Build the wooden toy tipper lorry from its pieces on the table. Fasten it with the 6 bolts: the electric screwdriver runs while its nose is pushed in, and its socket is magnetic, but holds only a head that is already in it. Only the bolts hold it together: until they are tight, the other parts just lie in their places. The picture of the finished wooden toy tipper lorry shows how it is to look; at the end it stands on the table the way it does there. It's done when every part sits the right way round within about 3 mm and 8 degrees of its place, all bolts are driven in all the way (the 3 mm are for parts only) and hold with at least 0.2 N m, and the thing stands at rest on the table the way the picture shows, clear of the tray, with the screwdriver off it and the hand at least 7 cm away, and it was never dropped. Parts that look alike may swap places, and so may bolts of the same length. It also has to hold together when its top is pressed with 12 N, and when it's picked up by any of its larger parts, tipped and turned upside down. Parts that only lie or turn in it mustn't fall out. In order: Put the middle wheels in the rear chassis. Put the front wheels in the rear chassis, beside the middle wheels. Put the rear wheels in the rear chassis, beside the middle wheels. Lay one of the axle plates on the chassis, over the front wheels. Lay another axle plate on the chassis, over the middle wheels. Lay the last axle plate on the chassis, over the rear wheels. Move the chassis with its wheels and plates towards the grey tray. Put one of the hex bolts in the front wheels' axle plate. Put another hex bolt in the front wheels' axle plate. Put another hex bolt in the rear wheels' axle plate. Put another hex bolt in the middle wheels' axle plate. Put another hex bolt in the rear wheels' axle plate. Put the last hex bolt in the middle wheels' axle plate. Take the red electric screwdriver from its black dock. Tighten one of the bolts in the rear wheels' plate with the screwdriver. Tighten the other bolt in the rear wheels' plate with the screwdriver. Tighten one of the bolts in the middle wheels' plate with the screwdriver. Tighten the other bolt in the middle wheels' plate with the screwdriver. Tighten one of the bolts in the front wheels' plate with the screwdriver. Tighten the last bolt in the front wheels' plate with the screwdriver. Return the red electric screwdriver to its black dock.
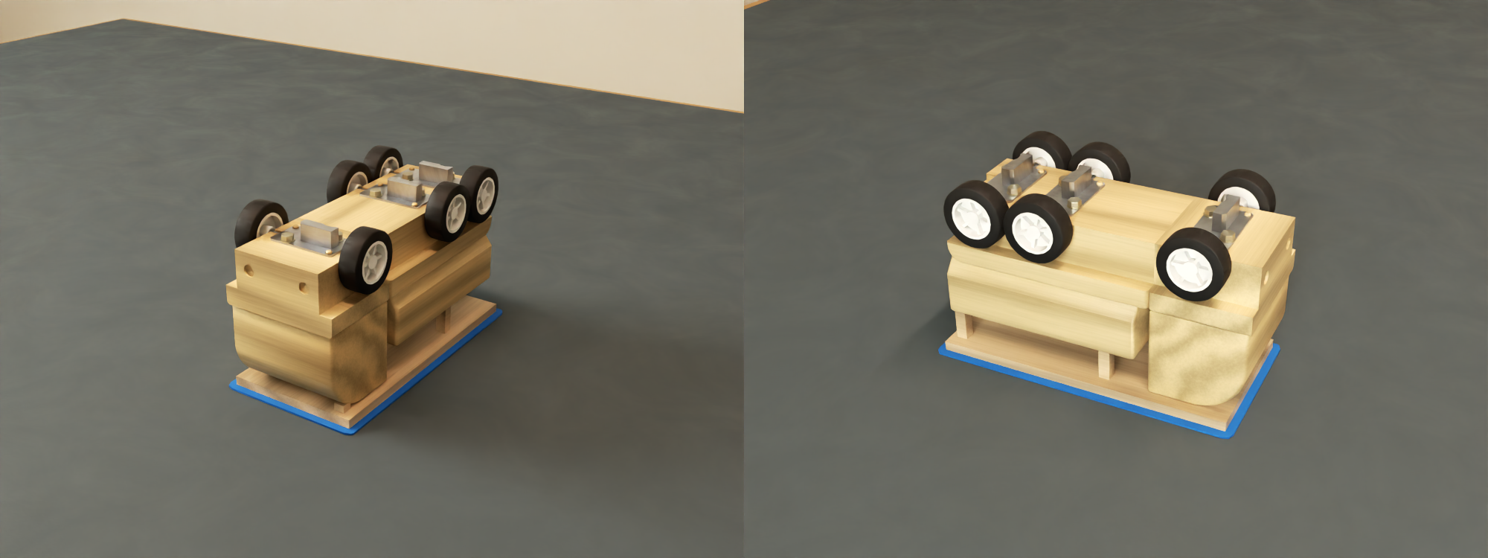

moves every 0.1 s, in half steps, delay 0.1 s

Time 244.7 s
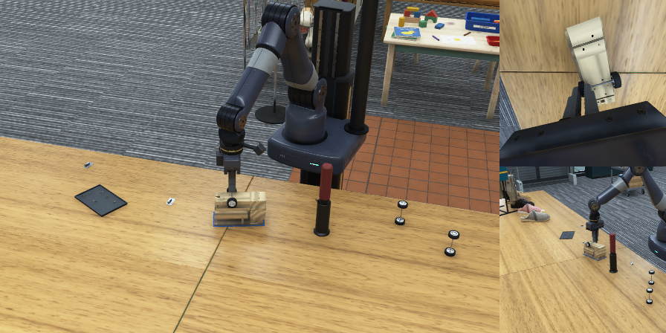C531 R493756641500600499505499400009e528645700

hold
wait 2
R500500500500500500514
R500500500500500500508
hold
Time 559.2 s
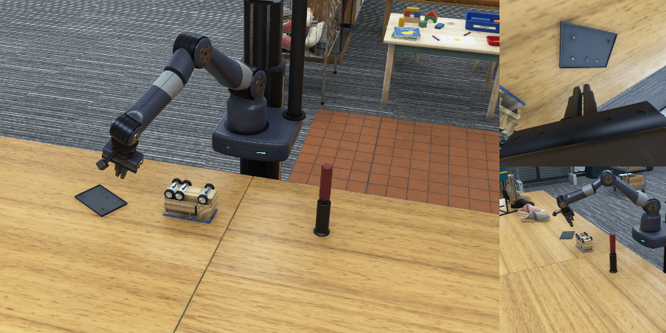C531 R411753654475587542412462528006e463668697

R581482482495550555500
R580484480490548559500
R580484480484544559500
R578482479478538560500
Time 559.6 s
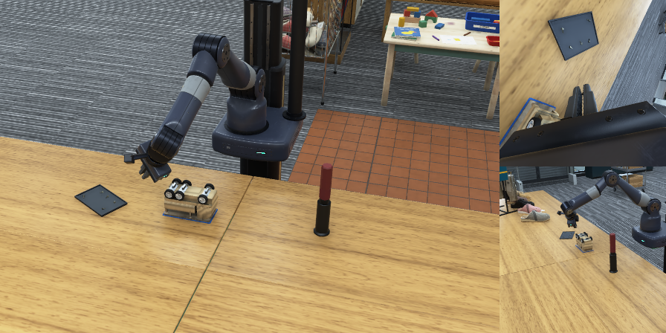C531 R429749649457575550452434557006e477666692

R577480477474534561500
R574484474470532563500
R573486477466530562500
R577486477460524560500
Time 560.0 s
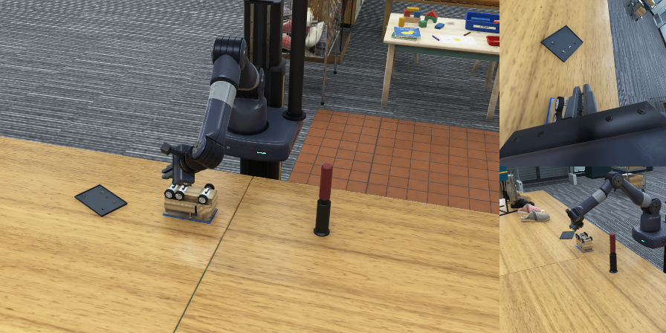C531 R445745644437560549501437578006e490667688

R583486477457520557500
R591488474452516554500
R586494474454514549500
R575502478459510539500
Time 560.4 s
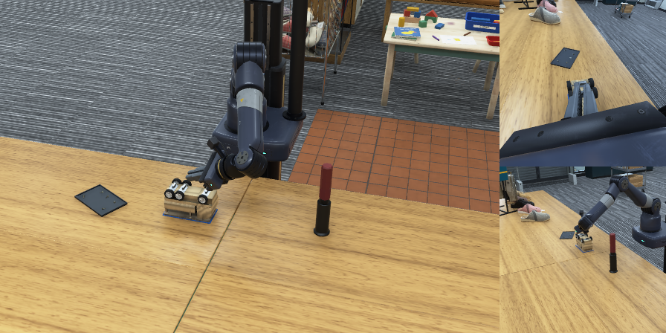C531 R464743638421545541533474591006e505669685

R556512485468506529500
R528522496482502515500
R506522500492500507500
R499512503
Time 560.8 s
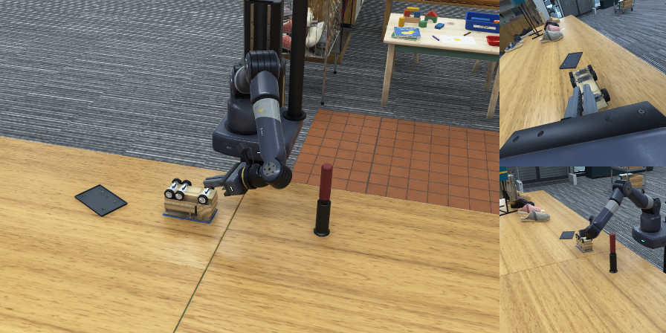C531 R475746635414537536539499592006e514675682

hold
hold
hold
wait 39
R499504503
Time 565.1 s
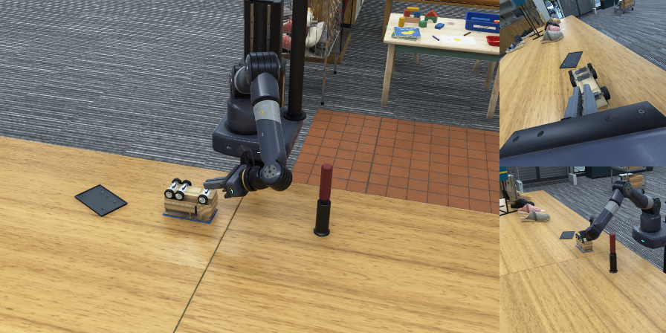C531 R475747635414537536538500592006e514676682

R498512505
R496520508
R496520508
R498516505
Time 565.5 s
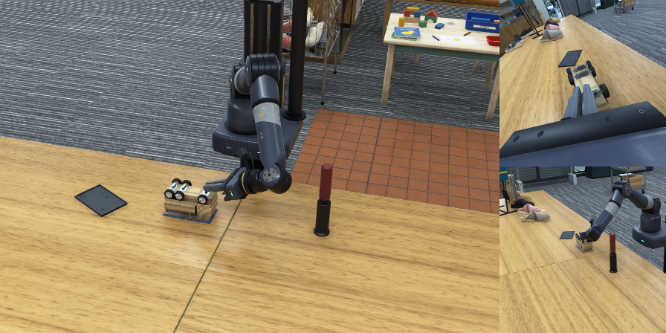C531 R474751635414537536538499592006e514677681

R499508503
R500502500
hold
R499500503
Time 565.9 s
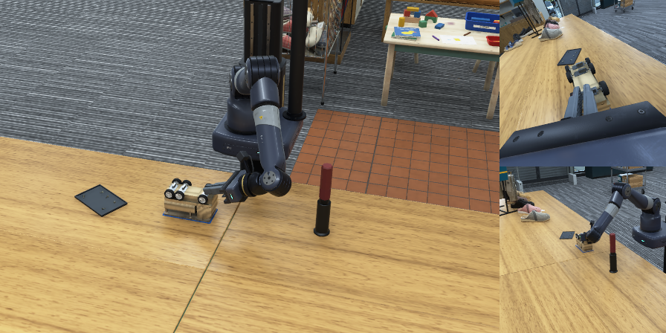C531 R474753635414537536538500592006e514678680

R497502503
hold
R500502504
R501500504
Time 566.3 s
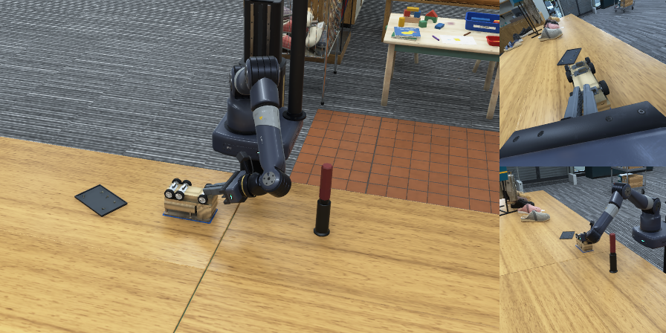C531 R474753635414537536538500592006e514679680

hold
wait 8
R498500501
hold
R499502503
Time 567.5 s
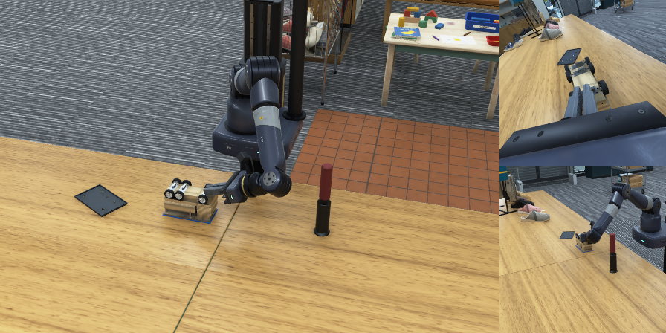C531 R474753635414536536538499592006e514679680

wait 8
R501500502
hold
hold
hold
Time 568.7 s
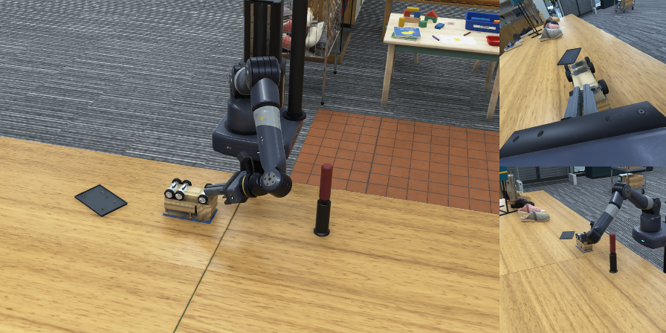C531 R475753635414537536538500592006e515679680

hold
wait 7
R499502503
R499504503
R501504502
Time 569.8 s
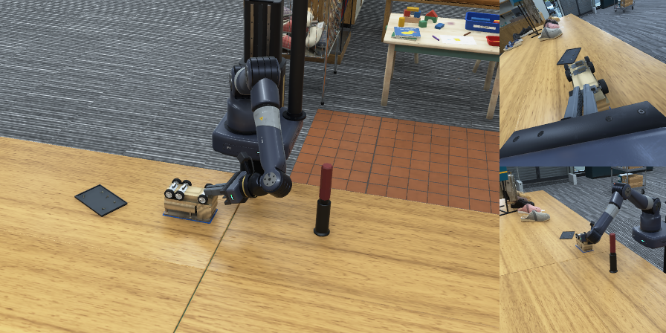C531 R475754635414537536538500592006e515679680

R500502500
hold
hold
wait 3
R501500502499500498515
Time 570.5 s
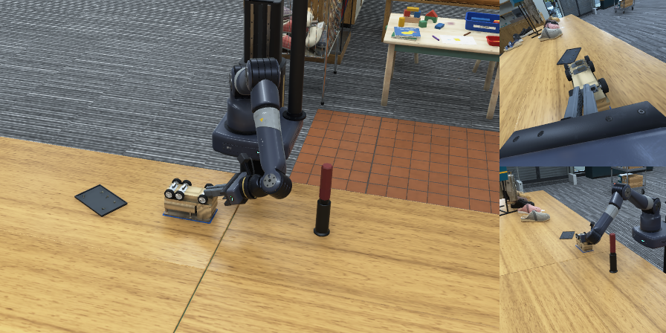C531 R475754635414536536539500592006e515680680

R501500502499500498504
hold
hold
hold
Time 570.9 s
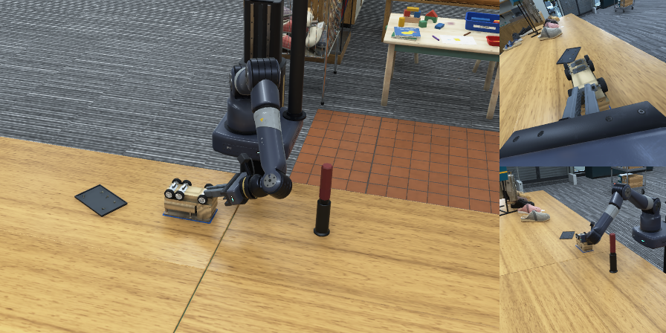C531 R475754635414537536539499592010e515680680

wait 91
R501494502
R505492502
R505488502
R503486503
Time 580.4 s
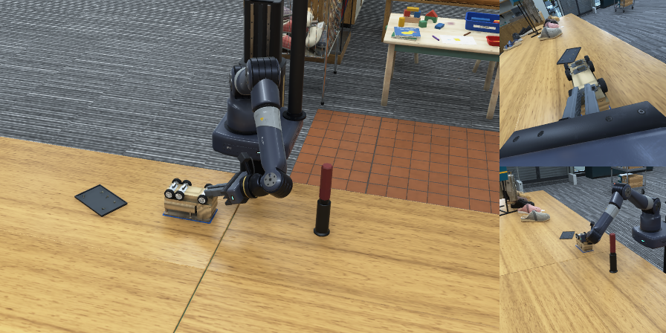C531 R475754635414537536538499592010e515679680

R501480502
R499474503502500499500
R491468504506500493500
R473464508517498483500
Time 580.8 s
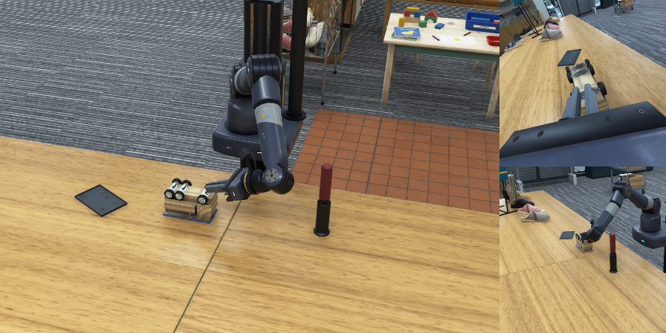C531 R476750635414537536538499592010e515677681

R454464513527496470500
R437472519538494458500
R426480524543490450500
R422490521542484446500
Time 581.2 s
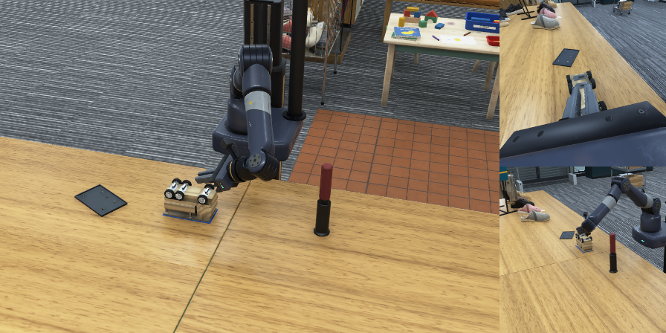C531 R467743637422546542533472590010e507670684

R423498516538480443500
R424502514535478440500
R426504513532474439500
R429504516526470439500
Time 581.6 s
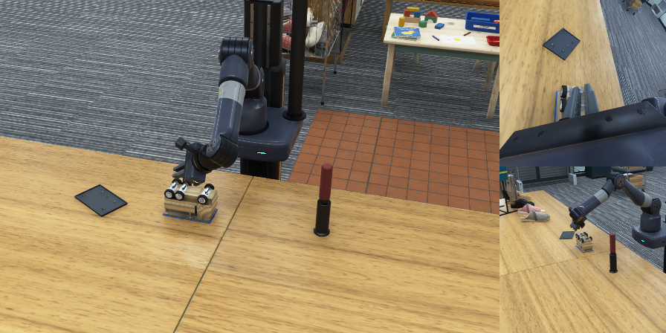C531 R450742641440563550501438579010e493667687

R428506519521466437500
R427506517515460437500
R430508513509458439500
R428510512504456443500
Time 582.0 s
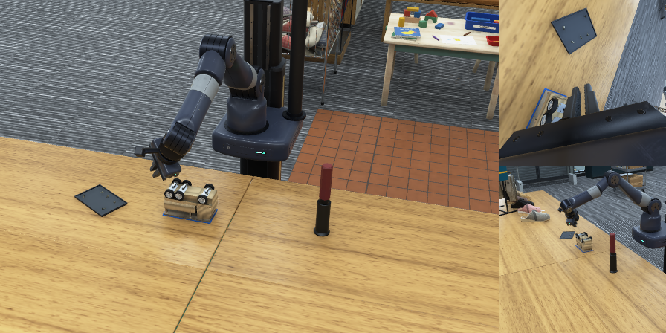C531 R434744644462578549451438562010e480666691

R424518514499452445500
R420526515491446448500
R419534513486444452500
R423546512483446460500
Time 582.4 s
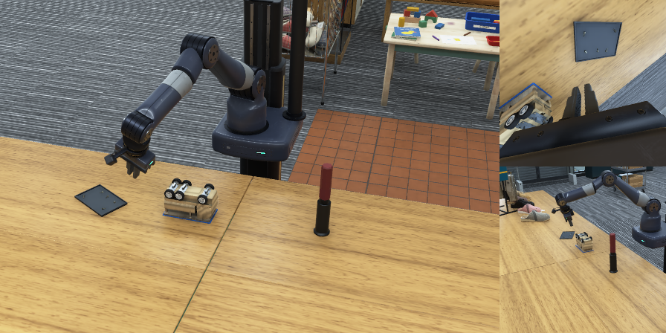C531 R417748647483591538412468536010e466668695

R435562509480448469500
R455572506480454475500
R475572501483464483500
R487556500488476492500
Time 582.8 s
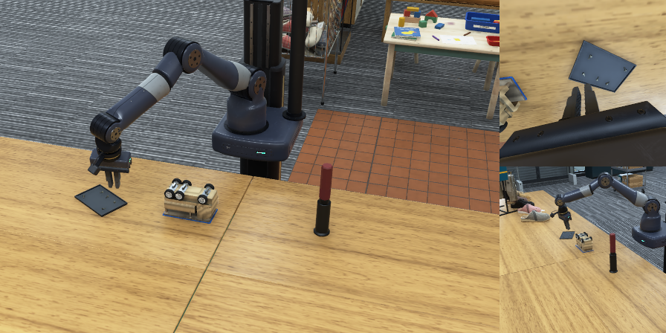C531 R403761649497598521400496501010e454674699

R496534500495488498500
R500514500498496501500
hold
hold
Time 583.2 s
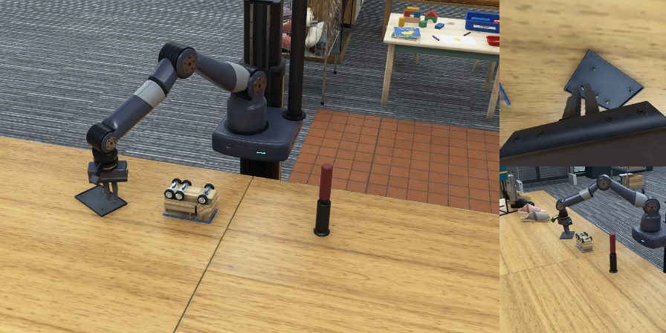C531 R401770649499599516401500489010e451677699

hold
hold
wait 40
R503506503
R504516505
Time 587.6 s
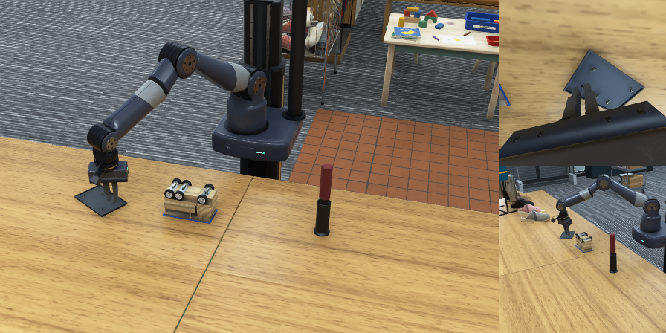C531 R402770649498599516401500490010e451677699

R503520503
R501518504
R501512502
R503504501
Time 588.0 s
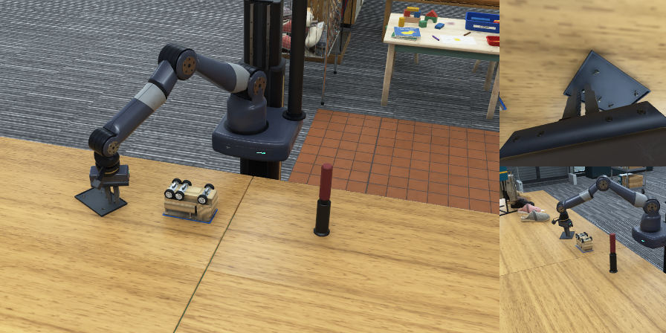C531 R402775649498599516401500490010e451678698

R503502501
R501504502
hold
hold
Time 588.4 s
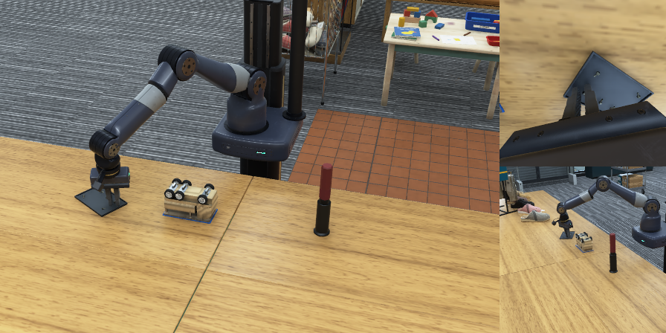C531 R402776649498599516401500490010e451679698

R501500502499500498490
hold
hold
hold
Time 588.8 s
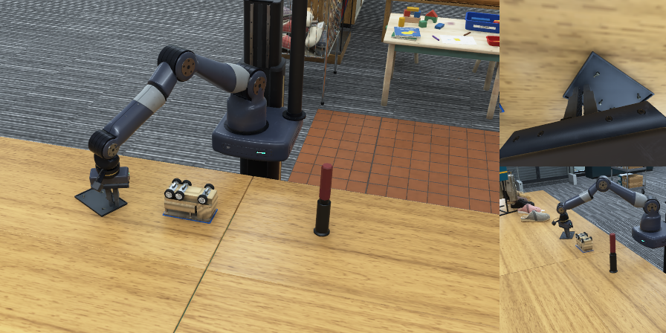C531 R402776649499599515401501490006e450679698

hold
hold
hold
hold
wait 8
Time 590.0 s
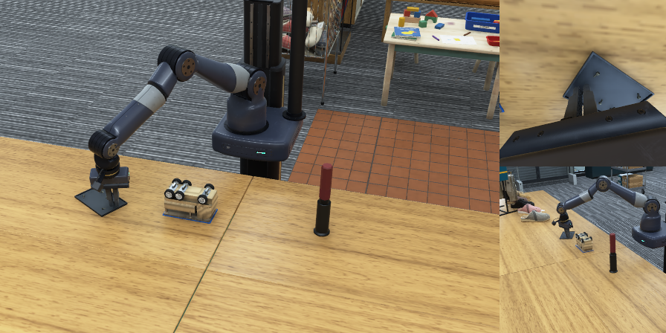C531 R402776649499599516401501490006e450679698

hold
hold
hold
hold
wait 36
